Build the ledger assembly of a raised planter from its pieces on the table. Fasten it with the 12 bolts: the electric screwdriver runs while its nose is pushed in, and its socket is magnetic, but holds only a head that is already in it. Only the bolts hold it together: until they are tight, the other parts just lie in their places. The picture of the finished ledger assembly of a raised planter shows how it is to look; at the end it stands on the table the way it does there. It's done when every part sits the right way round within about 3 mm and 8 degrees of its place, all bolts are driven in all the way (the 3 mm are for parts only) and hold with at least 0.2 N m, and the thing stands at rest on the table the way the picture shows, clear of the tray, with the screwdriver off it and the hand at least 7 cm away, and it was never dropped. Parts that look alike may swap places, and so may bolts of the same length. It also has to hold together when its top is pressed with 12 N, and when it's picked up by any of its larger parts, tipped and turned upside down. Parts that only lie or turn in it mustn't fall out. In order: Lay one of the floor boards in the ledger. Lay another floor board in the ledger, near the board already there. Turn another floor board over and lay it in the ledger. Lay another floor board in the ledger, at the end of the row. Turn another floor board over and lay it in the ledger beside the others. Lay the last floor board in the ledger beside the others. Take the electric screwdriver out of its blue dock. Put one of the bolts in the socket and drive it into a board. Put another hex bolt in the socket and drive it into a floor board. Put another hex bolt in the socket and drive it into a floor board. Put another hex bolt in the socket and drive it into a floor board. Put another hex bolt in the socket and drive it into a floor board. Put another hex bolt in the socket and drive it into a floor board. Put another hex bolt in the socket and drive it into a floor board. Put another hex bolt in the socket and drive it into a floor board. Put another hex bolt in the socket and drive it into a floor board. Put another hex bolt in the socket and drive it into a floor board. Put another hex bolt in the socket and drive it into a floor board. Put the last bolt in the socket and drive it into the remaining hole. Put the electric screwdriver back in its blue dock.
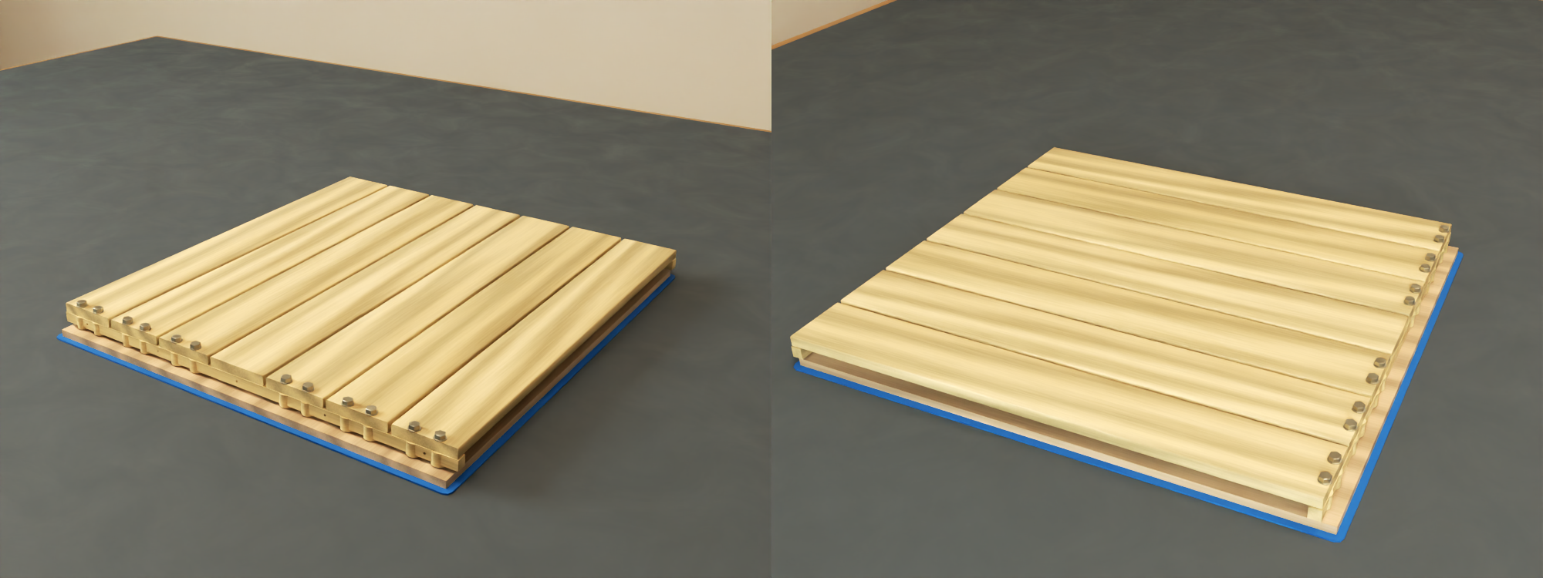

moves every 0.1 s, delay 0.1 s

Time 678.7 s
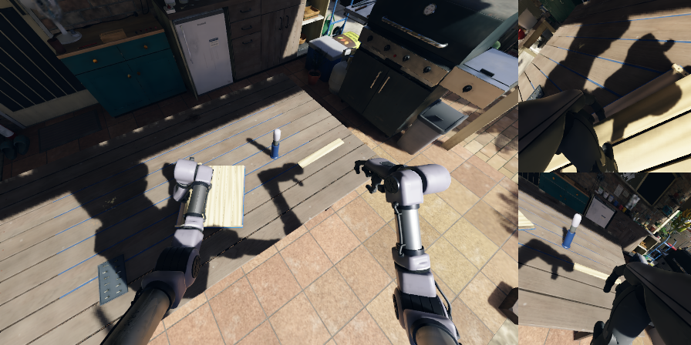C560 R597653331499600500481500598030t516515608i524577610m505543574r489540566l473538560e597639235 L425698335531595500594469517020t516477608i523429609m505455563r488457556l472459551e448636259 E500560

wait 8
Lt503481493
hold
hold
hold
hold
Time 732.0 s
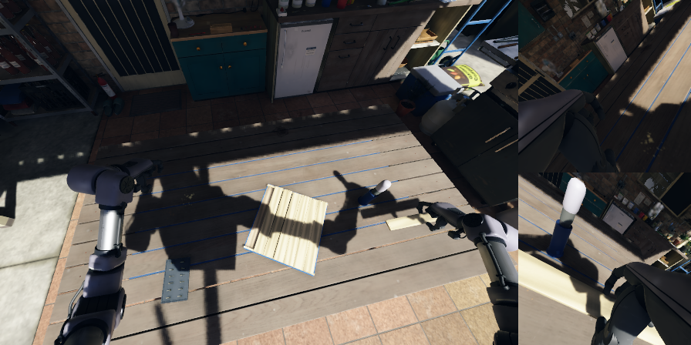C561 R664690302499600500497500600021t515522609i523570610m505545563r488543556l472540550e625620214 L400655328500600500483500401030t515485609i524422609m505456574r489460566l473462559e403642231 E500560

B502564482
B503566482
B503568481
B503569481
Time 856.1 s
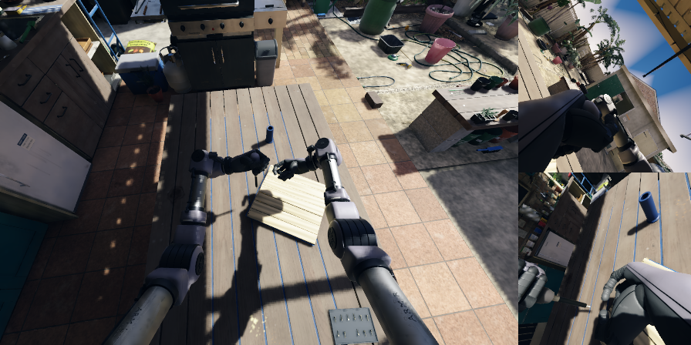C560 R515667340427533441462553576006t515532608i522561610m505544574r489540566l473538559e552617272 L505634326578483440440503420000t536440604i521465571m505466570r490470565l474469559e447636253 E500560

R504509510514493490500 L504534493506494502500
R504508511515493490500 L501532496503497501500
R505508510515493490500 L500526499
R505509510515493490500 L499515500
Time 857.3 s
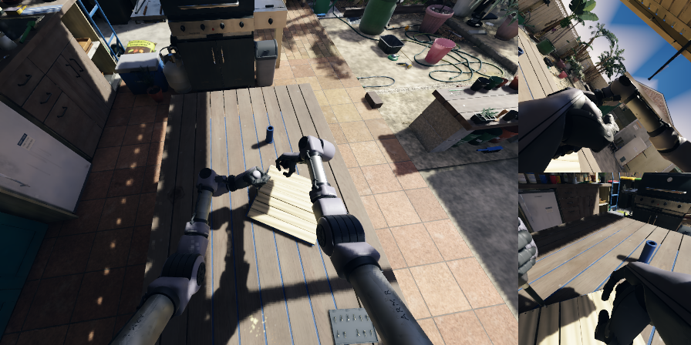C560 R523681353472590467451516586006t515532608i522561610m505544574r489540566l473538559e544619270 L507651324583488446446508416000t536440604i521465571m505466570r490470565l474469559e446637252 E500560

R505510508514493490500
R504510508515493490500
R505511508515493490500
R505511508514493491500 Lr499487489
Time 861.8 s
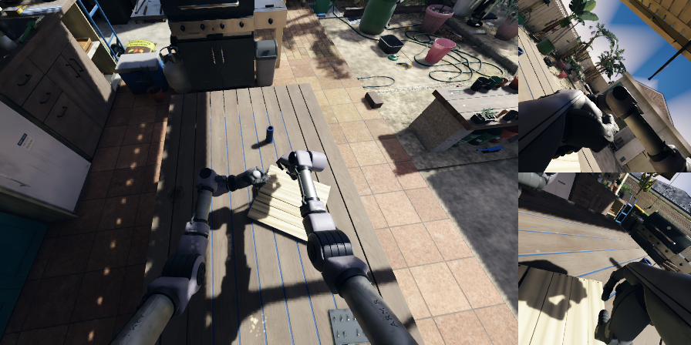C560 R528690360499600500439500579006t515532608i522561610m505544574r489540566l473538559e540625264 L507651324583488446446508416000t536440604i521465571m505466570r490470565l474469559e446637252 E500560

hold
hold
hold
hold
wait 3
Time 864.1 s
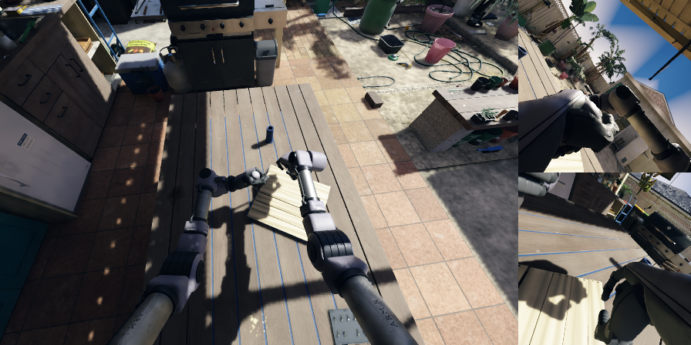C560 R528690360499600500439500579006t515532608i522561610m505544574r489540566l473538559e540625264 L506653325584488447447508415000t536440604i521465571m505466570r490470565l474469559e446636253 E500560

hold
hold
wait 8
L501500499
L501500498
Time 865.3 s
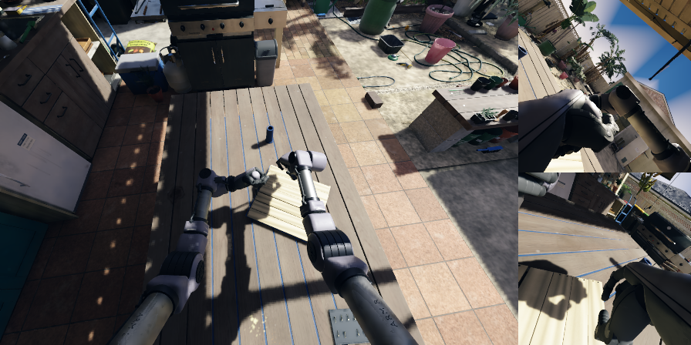C560 R528690360499600500439500579006t515532608i522561610m505544574r489540566l473538559e540625264 L506653325584488447447508415000t536440604i521465571m505466570r490470565l474469559e446637253 E500560

hold
hold
hold
hold
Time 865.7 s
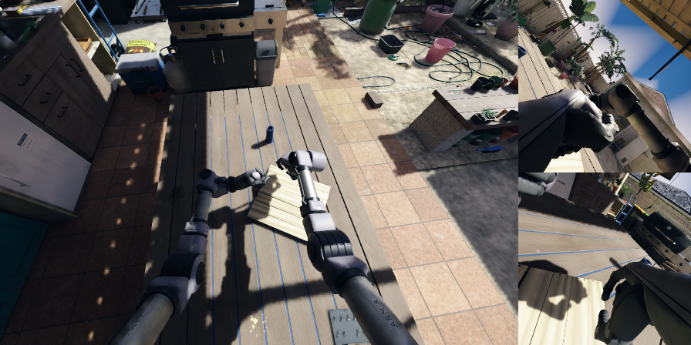C560 R528690360499600500439500579006t515532608i522561610m505544574r489540566l473538559e540625264 L506653324584488447447508415000t536440604i521465571m505466570r490470565l474469559e446637253 E500560

Lr499486491
hold
hold
Lr499487490
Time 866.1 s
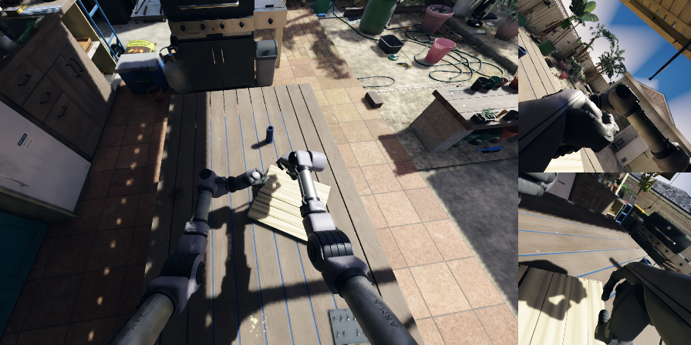C560 R528690360499600500439500579006t515532608i522561610m505544574r489540566l473538559e540625264 L506654324584488447447508415000t536440604i521465571m505466571r490469565l474469559e446637253 E500560

hold
hold
hold
hold
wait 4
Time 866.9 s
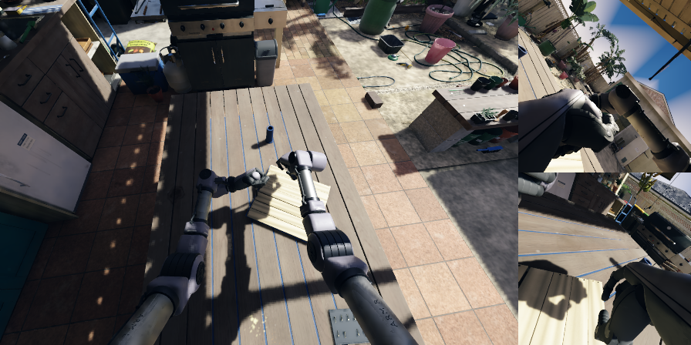C560 R528690360499600500439500579006t515532608i522561610m505544574r489540566l473538559e540625264 L506654324584488447447508415000t536440604i521465571m505466571r490469565l474469559e446637253 E500560

R500501500 L500500500
R500503500 L500503500e500502501
R500505500e500506500 L500506500m500492486e500505501
R500507500e500508500 L500506501e500508501
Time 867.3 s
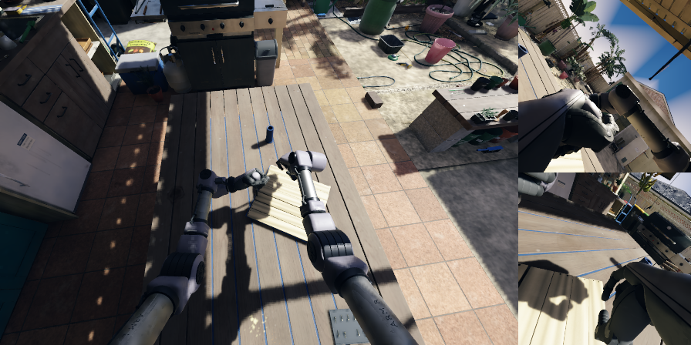C560 R528691360499600500439500579006t515532608i522561610m505544574r489540566l473538559e540626264 L506655324584488446447508416000t536440604i521465571m505466570r490469565l474469559e446637253 E500560

R500499500e500499500 L500499500r499487489e500499500
hold
hold
hold
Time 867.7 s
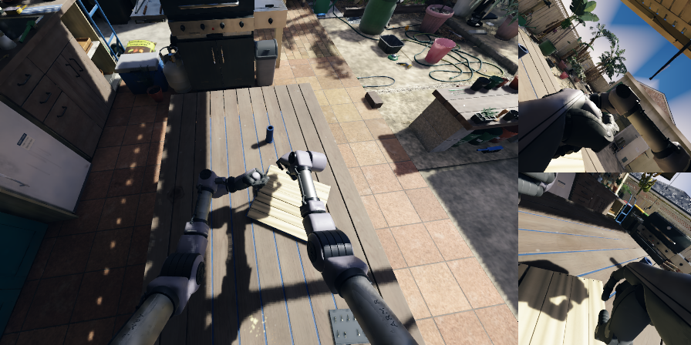C560 R528691360499600500439500579006t515532608i522561610m505544574r489540566l473538559e540626264 L506654324584488447447508415000t536440604i521465571m505466570r490470565l474469559e446637253 E500560

Lr499487490
hold
hold
L500500500
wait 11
Lm500491487
L499500500
L498500501
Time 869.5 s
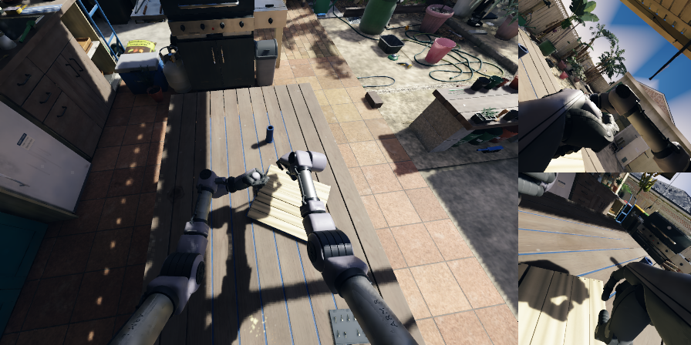C560 R528690360499600500439500579006t515532608i522561610m505544574r489540566l473538559e540625264 L506654324584488447447508415000t536440604i521465571m505466570r490470565l474469559e446637253 E500560

L498500501
L500500501
L501501501
L502500501
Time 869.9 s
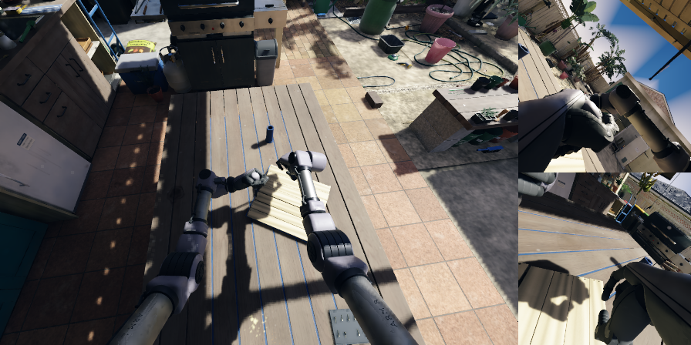C560 R528690360499600500439500579006t515532608i522561610m505544574r489540566l473538559e540625264 L505654324584488447447508415000t536440604i521465571m505466570r490470565l474469559e445637253 E500560

L502500501
L502500500
L501501499
L500501499
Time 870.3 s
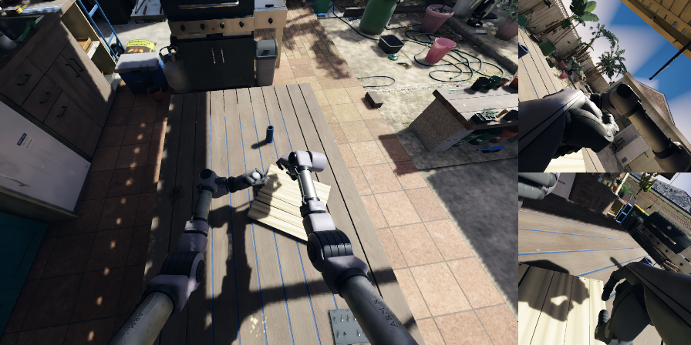C560 R528690360499600500439500579006t515532608i522561610m505544574r489540566l473538559e540625264 L506655324584488447447508415000t536440604i521465571m505466570r490470565l474469559e446636254 E500560

hold
L499500500
hold
L499500500
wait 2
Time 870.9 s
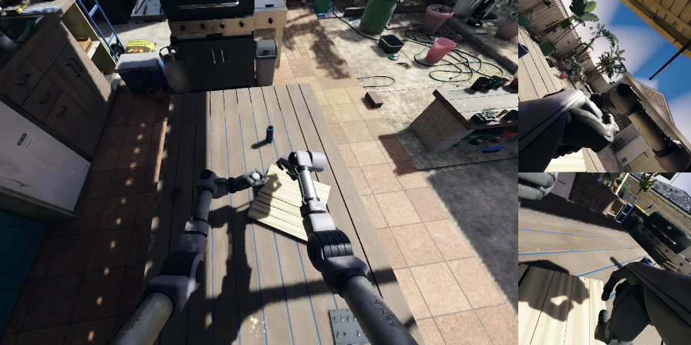C560 R528690360499600500439500579006t515532608i522561610m505544574r489540566l473538559e540625264 L506655324584488447447508415000t536440604i521465571m505466570r490470565l474469559e446636253 E500560

L500500501
hold
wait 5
R500501500 L500501500
R500503500e500504500 L500503500e500504500
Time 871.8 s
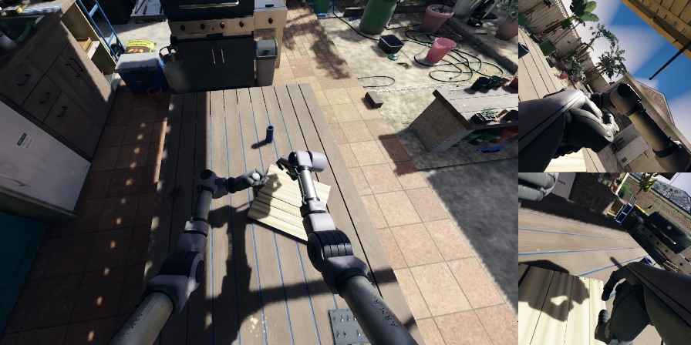C560 R528691360499600500439500579006t515532608i522561610m505544574r489540566l473538559e540625264 L506656324584488447447508415000t536440604i521465571m505466570r490470565l474469559e446636254 E500560

R500505500 L500504500
R500504500e500505500 L500504500e500505500
R500497500e500499500 L500499500e500498500
Li501491485
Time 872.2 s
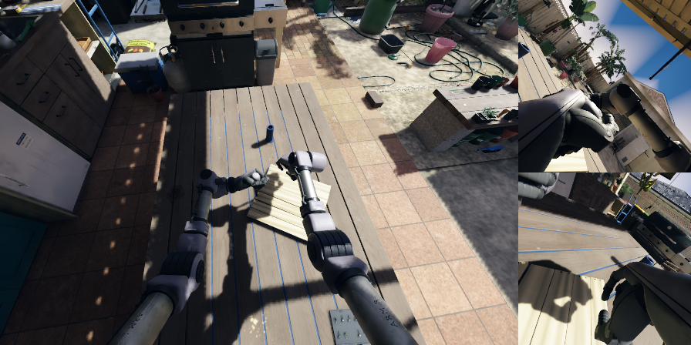C560 R528691360499600500439500579006t515532608i522561610m505544574r489540566l473538559e540625264 L506655324584489447447508416000t536440604i521465571m505466570r490470565l474469559e446636254 E500560

hold
R500501500
Ll498491489
hold
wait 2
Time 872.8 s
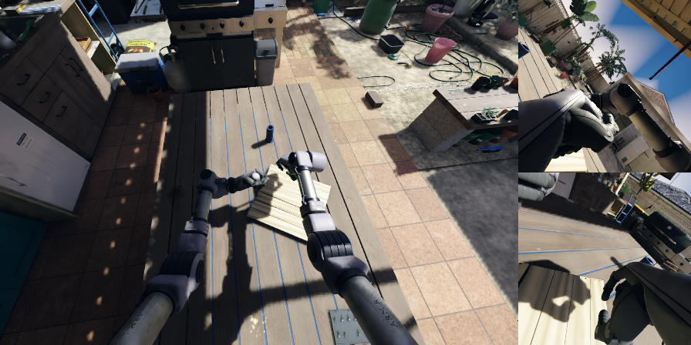C560 R528691360499600500439500579006t515532608i522561610m505544574r489540566l473538559e540625264 L506655324584488447447508416000t536440604i521465571m505466570r490470565l474469558e446636254 E500560

Ll498491490
L500500500
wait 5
L501501501
hold
L501501501
hold
L500500501
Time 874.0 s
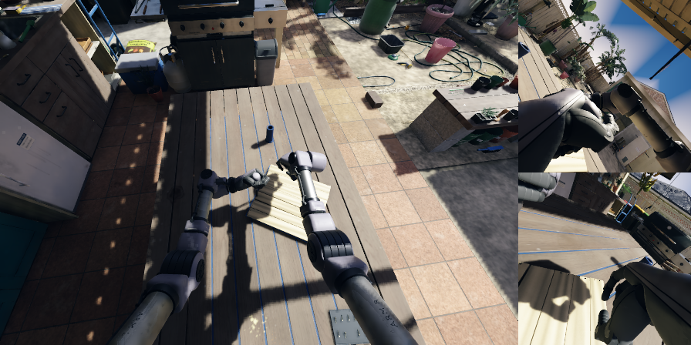C560 R528691360499600500439500579006t515532608i522561610m505544574r489540566l473538559e540625264 L506656324584489447447508415000t536440604i521465571m505466570r490470565l474469558e446636254 E500560

L499500501
L498500500
hold
L499499499
L500500498
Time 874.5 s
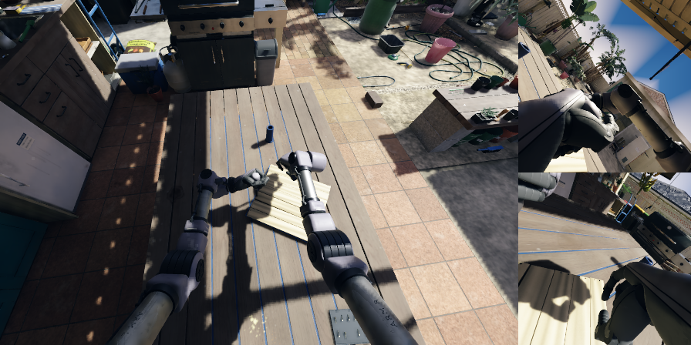C560 R528691360499600500439500579006t515532608i522561610m505544574r489540566l473538559e540625264 L506656324584488447447508415000t536440604i521465571m505466570r490470565l474469558e446636254 E500560

hold
L501499500
L502500501
hold
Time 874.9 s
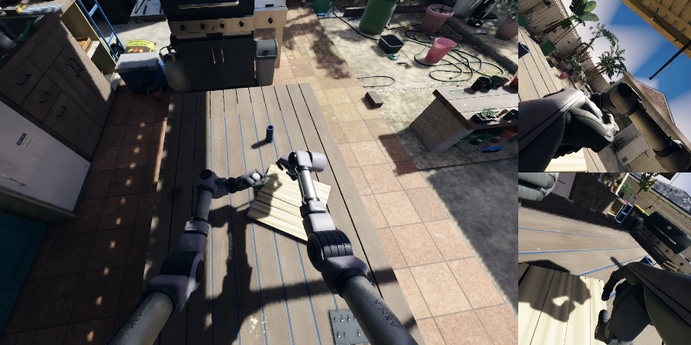C560 R528691360499600500439500579006t515532608i522561610m505544574r489540566l473538559e540625264 L506656324584489447447508416000t536440604i521465571m505466570r490470565l474469558e446636254 E500560

L500500501
L499500501
hold
L499500501
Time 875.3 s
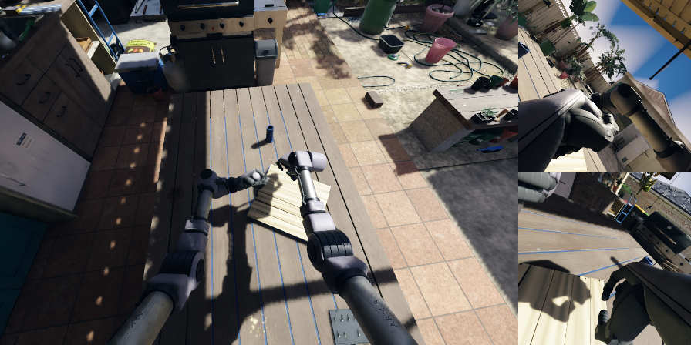C560 R528691360499600500439500579006t515532608i522561610m505544574r489540566l473538559e540625264 L506656324584488447447508416000t536440604i521465571m505466570r490470565l474469558e446636254 E500560

L498500500
hold
hold
L499501501
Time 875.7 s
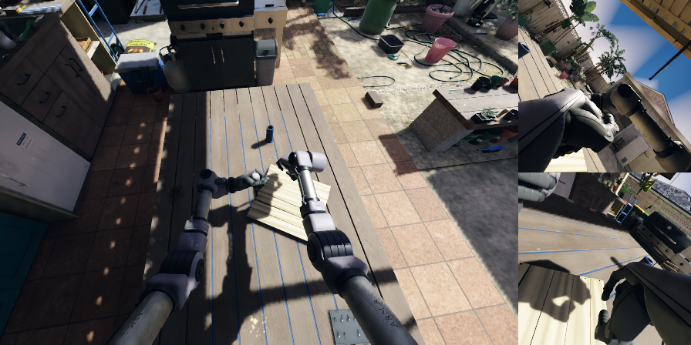C560 R528691360499600500439500579006t515532608i522561610m505544574r489540566l473538559e540625264 L506656324584488447447508416000t536440604i521465571m505466570r490470565l474469558e446636254 E500560

Li501492484
hold
L499501500
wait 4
Ll498491491
hold
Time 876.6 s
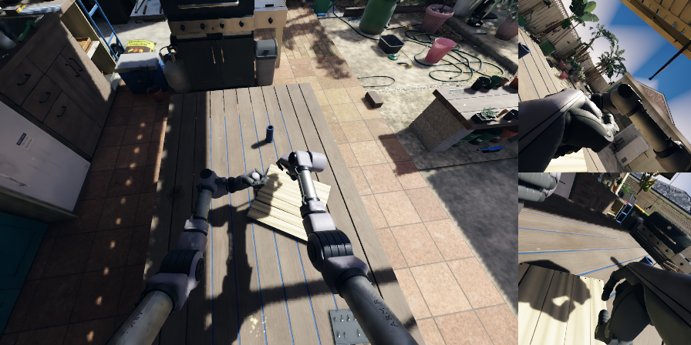C560 R528691360499600500439500579006t515532608i522561610m505544574r489540566l473538559e540625264 L506656324584488446447508416000t536440604i521465571m505466570r490470565l474469558e445635255 E500560

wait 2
Ll498491490
hold
L500502500
L501502499
L501503499
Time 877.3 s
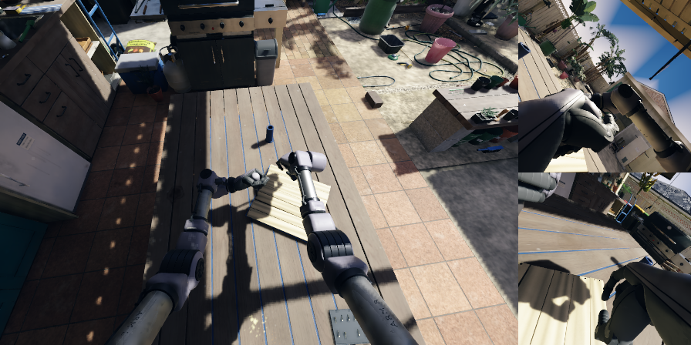C560 R528691360499600500439500579006t515532608i522561610m505544574r489540566l473538559e540625264 L506656324584489447447508415000t536440604i521465571m505466570r490470565l474468559e446636254 E500560

L501504498
hold
L500504498
Li501491485
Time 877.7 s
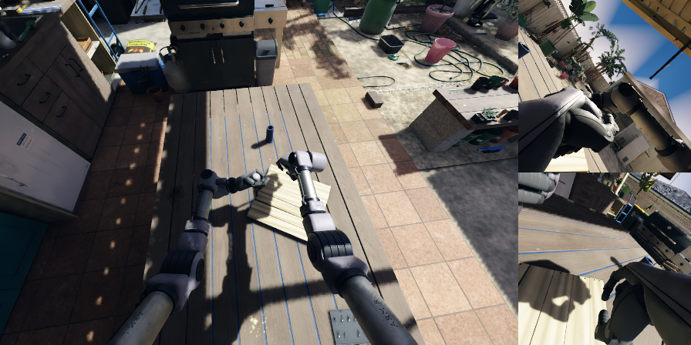C560 R528691360499600500439500579006t515532608i522561610m505544574r489540566l473538559e540625264 L506656324584489446447508416000t536440604i521465571m505466570r490470565l474468559e446636254 E500560

hold
hold
L499503499
hold
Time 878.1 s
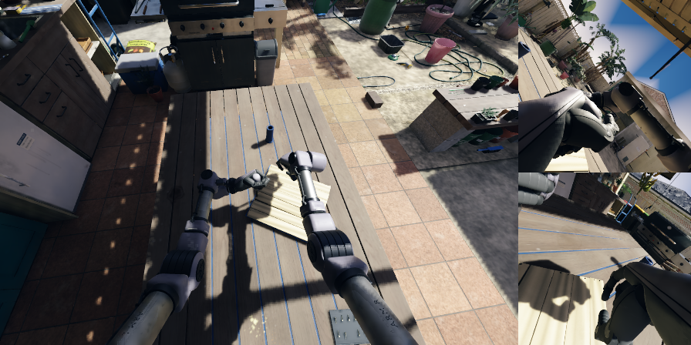C560 R528691360499600500439500579006t515532608i522561610m505544574r489540566l473538559e540625264 L506657324584489447447508416000t536440604i521465571m505466570r490470565l474468559e446636254 E500560

hold
hold
hold
hold
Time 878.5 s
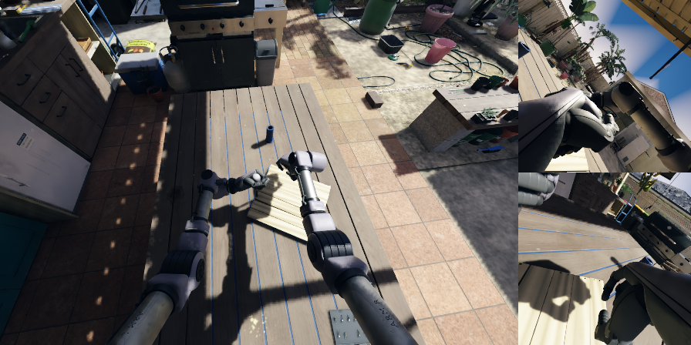C560 R528691360499600500439500579006t515532608i522561610m505544574r489540566l473538559e540625264 L506657324584489447447508416000t536440604i521465571m505466570r490470565l474468559e446636254 E500560

hold
L499503499
hold
hold
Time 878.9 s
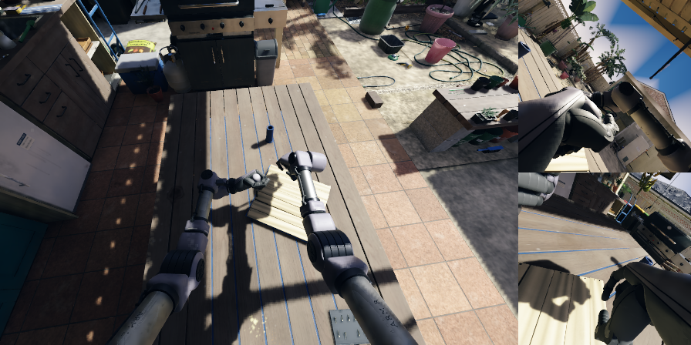C560 R528691360499600500439500579006t515532608i522561610m505544574r489540566l473538559e540625264 L506657324584489446447508416000t536440604i521465571m505466570r490470565l474468559e446636254 E500560

Ll498491489
hold
hold
L499503499
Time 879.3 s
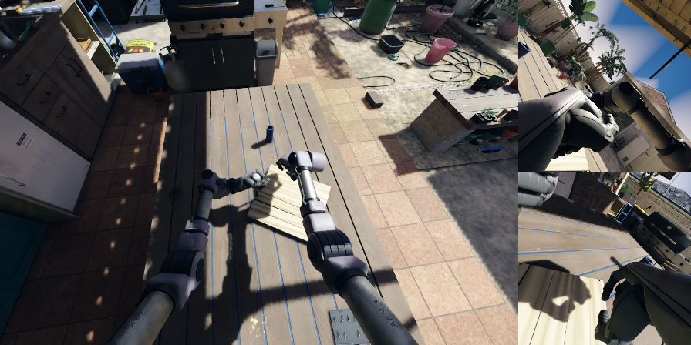C560 R528691360499600500439500579006t515532608i522561610m505544574r489540566l473538559e540625264 L506657324584489446447508416000t536440604i521465571m505466570r490470565l474468558e446636254 E500560

hold
hold
hold
L499503499
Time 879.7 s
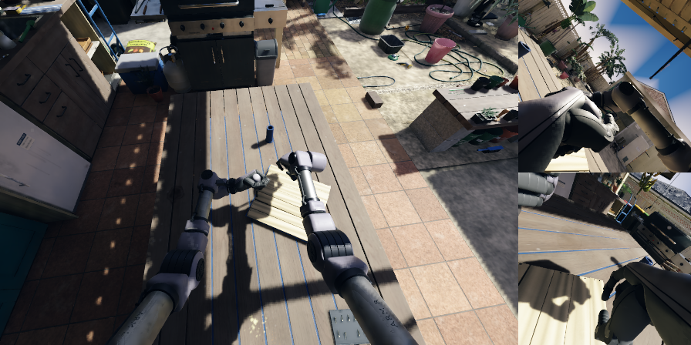C560 R528691360499600500439500579006t515532608i522561610m505544574r489540566l473538559e540625264 L506657324584489446447508416000t536440604i521465571m505466570r490470565l474468558e446635255 E500560

hold
hold
hold
L499503499
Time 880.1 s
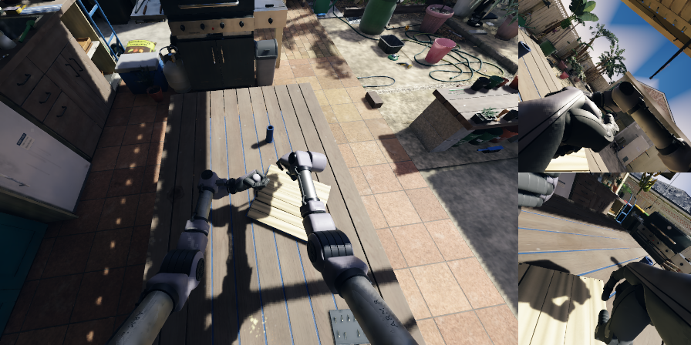C560 R528691360499600500439500579006t515532608i522561610m505544574r489540566l473538559e540625264 L506657324584489446447508416000t536440604i521465571m505466570r490470565l474468558e446635255 E500560

hold
hold
hold
L499503499l498491490
